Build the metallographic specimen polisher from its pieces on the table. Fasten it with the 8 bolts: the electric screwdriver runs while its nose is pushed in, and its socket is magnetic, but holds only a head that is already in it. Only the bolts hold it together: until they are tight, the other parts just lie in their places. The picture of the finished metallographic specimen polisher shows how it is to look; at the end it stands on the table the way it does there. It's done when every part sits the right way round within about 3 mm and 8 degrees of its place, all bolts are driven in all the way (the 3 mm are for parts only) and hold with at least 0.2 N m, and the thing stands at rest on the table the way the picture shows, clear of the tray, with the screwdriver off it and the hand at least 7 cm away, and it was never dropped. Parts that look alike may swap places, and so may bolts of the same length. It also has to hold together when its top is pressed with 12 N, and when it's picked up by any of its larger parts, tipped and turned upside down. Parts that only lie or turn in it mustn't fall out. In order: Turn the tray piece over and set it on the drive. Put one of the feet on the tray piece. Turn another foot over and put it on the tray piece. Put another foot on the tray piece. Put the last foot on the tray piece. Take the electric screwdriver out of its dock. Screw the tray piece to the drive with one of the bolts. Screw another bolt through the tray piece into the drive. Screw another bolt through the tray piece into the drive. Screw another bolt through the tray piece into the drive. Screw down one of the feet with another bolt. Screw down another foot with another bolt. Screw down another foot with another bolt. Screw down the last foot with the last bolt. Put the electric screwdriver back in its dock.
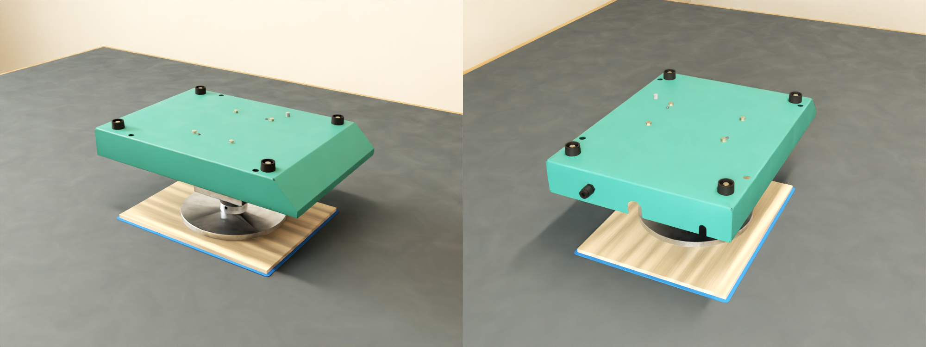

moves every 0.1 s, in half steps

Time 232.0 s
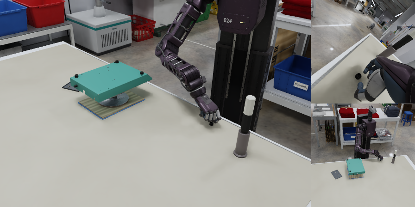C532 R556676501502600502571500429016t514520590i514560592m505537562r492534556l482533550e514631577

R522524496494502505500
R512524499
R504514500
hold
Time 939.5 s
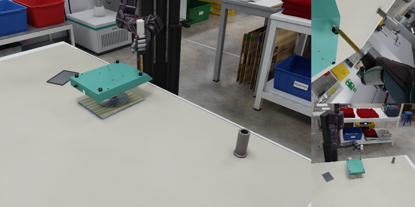C532 R474614541414508449552519417000t529554586i517532556m505530557r492527553l482526551e463613637

R499498512500530500500
hold
R502498502500504500500
hold
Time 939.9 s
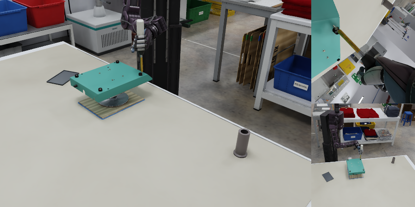C532 R474614543408507461540520410000t529554586i517532556m505530557r492527553l482526551e469614636

hold
hold
hold
R502498502500500498500
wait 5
Ri501506492
hold
hold
hold
Rr498510493
hold
Ri500506492m499510494
hold
hold
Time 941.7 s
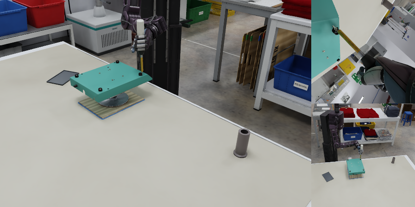C532 R474614543408508461540519410000t529554586i517532556m504531557r492527553l482526551e469614636

Rl500509489
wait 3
Ri500506491m500509493l500509488
hold
hold
Rr499510492
hold
hold
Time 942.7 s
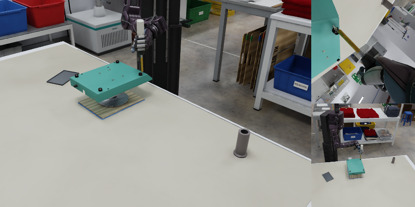C532 R474614543408508461540519410000t529554586i517532556m505530557r492527553l482526551e469614636

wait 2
Rl499509488
hold
R500498504
R501498506
R499500508
R499502508
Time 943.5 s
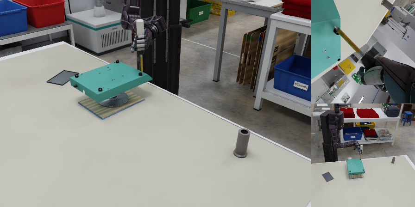C532 R473614544408508461540519410000t529554586i517532556m505530557r492527553l481526551e469614636

R501502506
hold
R502500502
hold
hold
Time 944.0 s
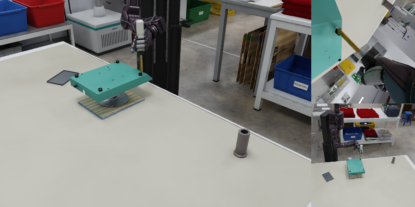C532 R473615544408508461540519410000t529554586i517532556m505530557r492527553l481526551e469614637

hold
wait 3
Rm500509493
hold
Rl500509487
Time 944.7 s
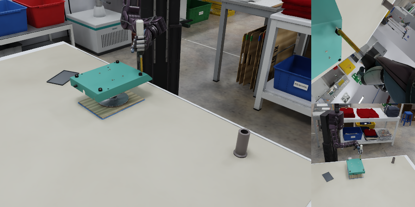C532 R473615544408508461540519410000t529554586i517532556m505530557r492527553l481526551e469614637

hold
hold
hold
R502500502
hold
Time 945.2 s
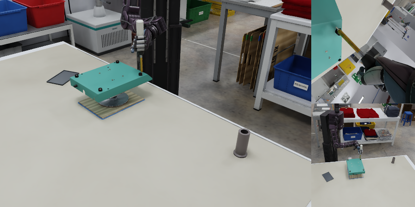C532 R473615544408508461540519410000t529554586i517532556m505530556r492527553l482526551e469614637

R500500500
Rl500509488
R502500500
hold
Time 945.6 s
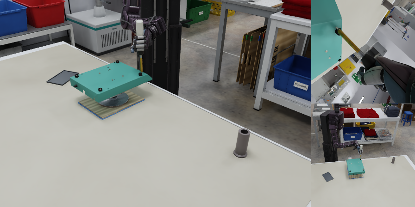C532 R473615544408508461540519410000t529554586i517532556m505530556r492527553l482526551e469614637

R504500502
R504500504
R502498504m499510494
hold
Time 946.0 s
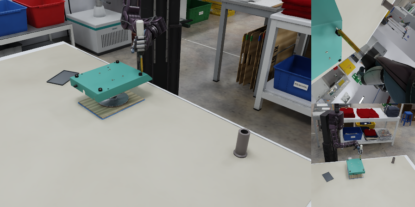C532 R473615545408508461540519410000t529554586i517532556m505530556r492527553l482526551e469614637

R498498502
hold
R500500500l500509489
hold
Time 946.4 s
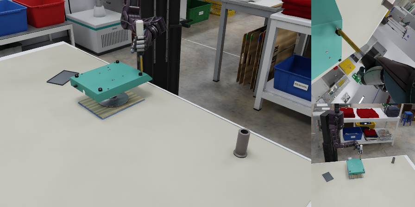C532 R473615544408508461540519410000t529554586i517532556m505530557r492527553l482526551e469614637

R502498498
R504498500
R504498502
R504500504
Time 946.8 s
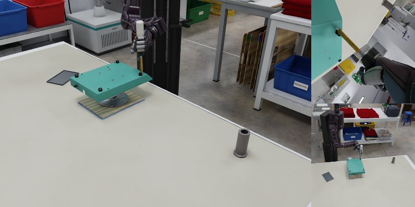C532 R473615544408508461540519410000t529554586i517532556m504531557r492527553l482526551e469614637

R502500504l499509488
R500500504498498500500
R502500500500494500500
R502500498500490500500r498511493
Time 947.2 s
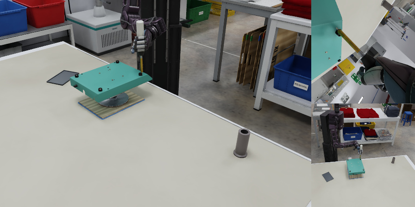C532 R474615544409508459542519411000t529554586i517532556m504531557r492527553l481526551e468614637

R502500498500488500500i501506491
R502500498500488500500
R504500498500488500500
R504498498500488500500
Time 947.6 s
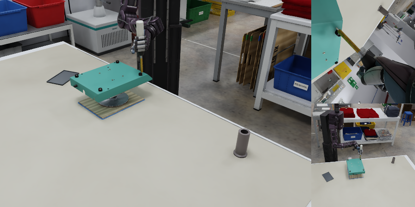C532 R474615543413508451549518415000t529554586i517532556m504531557r492527553l481526551e464614638

R504498498500488502500m500509493
R504498498500488502500i500506491
R504498498500490500500r499510492
R502500500500492500500
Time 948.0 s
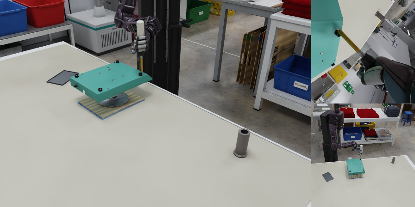C532 R475615542417508444556518419000t529554586i517532556m505530557r492527553l481526551e461613639

hold
R502500500500498500500
hold
Rl500509488
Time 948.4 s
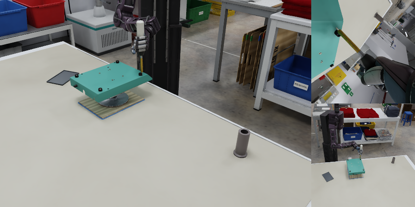C532 R475615542419508443558518420000t529554586i517532556m505530557r492527553l482526551e459613639

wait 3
Rm499510493
hold
R502498502500498500500
R506498497500484500500
R509498491500470502500
R509498491500464500500
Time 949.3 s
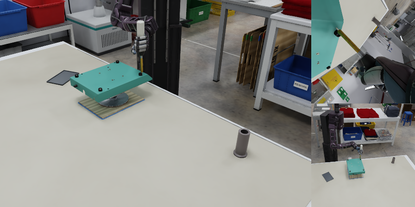C532 R476615541425507434566518427000t529554586i517532556m504530557r492527553l482526551e454611639

R509498493500462500500
R511498493500462500500
R513498493500462500500
R513498493500462500500
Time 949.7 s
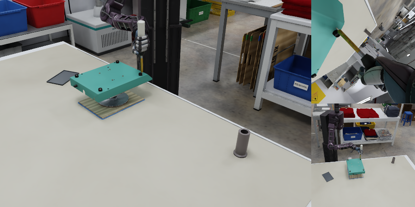C532 R478615538446507416583518447000t529554586i517532556m504530557r492527553l482526551e442606639

R514498495500462500500i500506491
R514498495502462500500
R514500495502462500500
R514500497500462500500
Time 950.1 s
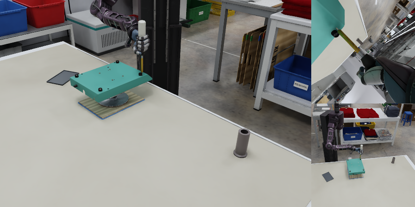C532 R482615536470507405594518472000t529554586i517532556m504530557r492527553l482526551e432598635

R514500499500462500500
R516500499500462500500
R514500499500462500500r499511493
R514498501500462500500
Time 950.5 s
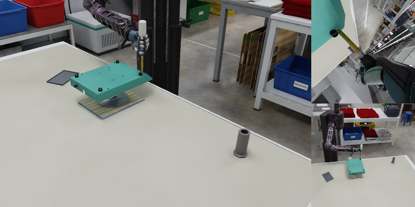C532 R486615536498507400598518499000t529554586i517532556m504530557r492527553l482526551e425591631

R516498501500462500500
R516498501502462500500
R514500503502464500500m500510494
R514498503500464500500
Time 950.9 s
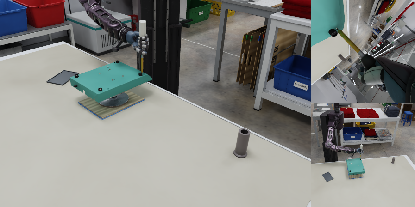C532 R489615536525507403595518526000t529554586i517532556m504530557r493527553l482526551e422585625

R516500505500462500500
R516500505500464500500
R515500507500464500500
R515500507500464500500
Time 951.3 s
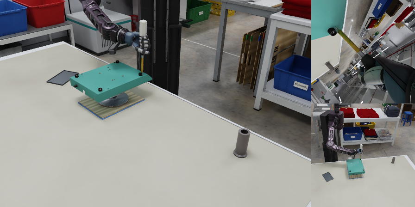C532 R493615538550507414584519550000t529554586i517532556m505531557r493527553l482526551e424582619

R515500507500462500500
R515500509500462500500
R515500509500464500500
R513498509500464500500r498510492
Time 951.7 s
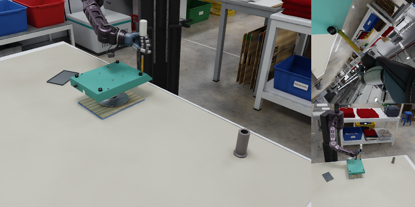C532 R496615540569507428570519569000t529554586i517532556m505531557r493527553l482526551e428582612

R513498509500466498500m500509493
R509498507500478498500
R506498503
hold
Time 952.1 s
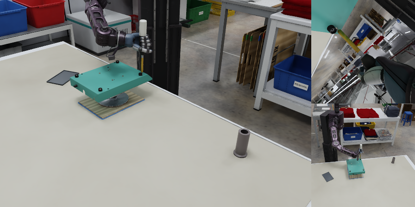C532 R498615541582507444555518582000t529554586i517532556m505530557r492527553l482526551e433581607

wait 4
Ri500506492
hold
hold
hold
R502498500
hold
R502496502
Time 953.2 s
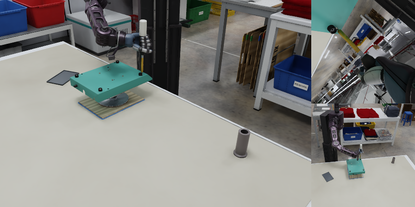C532 R498615541582507443555518582000t529554586i517532556m505530557r492527553l482526551e433581607

R502492502
hold
R502490502
R502492502
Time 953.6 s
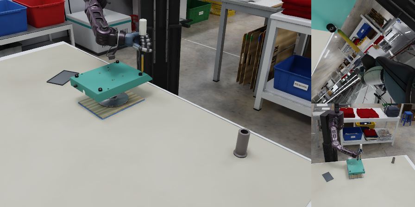C532 R498614541582506443555518581000t529554586i517532556m505530557r492527553l482526551e432581607

hold
R502496502500500502500
Rm499510494
Rr499510492
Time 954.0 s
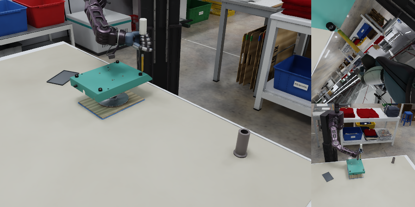C532 R498614541582506443555519581000t529554586i517532556m505530557r492527553l482526551e432581607

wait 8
Rm500509493
R500498502
hold
hold
hold
hold
hold
Rr498511493
hold
hold
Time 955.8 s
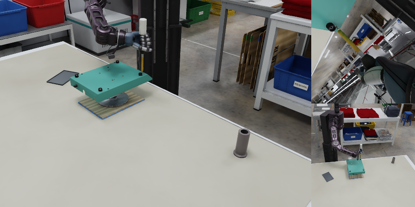C532 R498614541582506443555519581000t529554586i517532556m505530557r492527553l482526551e432581607

hold
hold
hold
Rr499510492
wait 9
Rm500510493
Ri501506491
hold
hold
Ri500506491l499509489
R502498502500502502500
R498496496502518502500
R493496491502536502500
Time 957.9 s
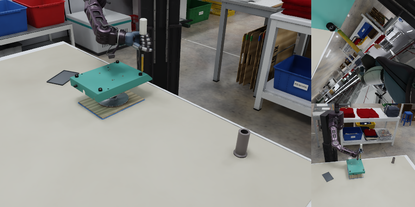C532 R497614540579507439559519579000t529554586i517532556m505530557r492527553l481526551e431581608

R489494489500548502500
R487496489500552500500r498510492
R485494489500556500500l500509488
R483494489500556502500m499510493
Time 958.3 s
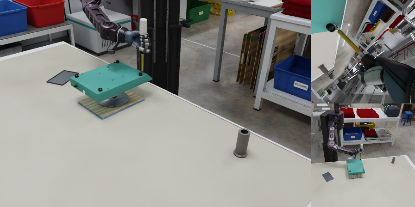C532 R494613537551507414584518552000t529554586i517532556m505530557r492527553l481526551e424581618

R483496491500554502500
R481496494500556500500
R482496498500556500500
R482498502500556500500
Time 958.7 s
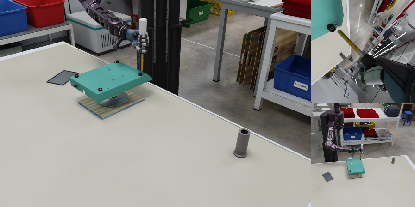C532 R488613534514508401597519515000t529554586i517532556m504530557r492527553l481526551e422585625

R482498504500556500500
R480498504500556500500i500506491
R482498506500556500500
R483498510500556502500
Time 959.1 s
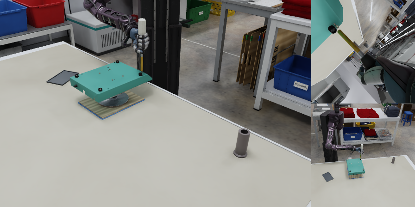C532 R482613535474508404595518476000t529554586i517532556m504530557r492527553l481526551e428594631

R483498512500558502500r499511493
R485498511500558500500
R487500513500556500500
R487500515500556500500
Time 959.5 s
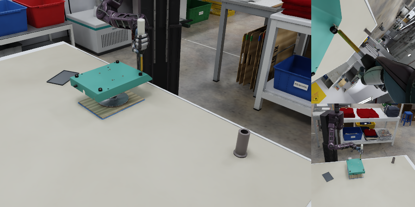C532 R477613538438508422578519441000t529554586i517532556m504530557r492527553l481526551e442605634

R489500517500558500500
R491498517500556500500
R495498516500550500500e592526500
R497498514500540500500e591522508
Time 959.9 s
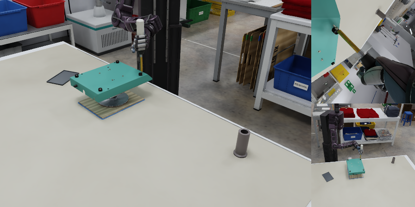C532 R474614542413508451550519415000t529554586i517532556m504530557r492527553l481526551e461612635

R501498510500524502500
hold
hold
R500498502500502498500m500510493
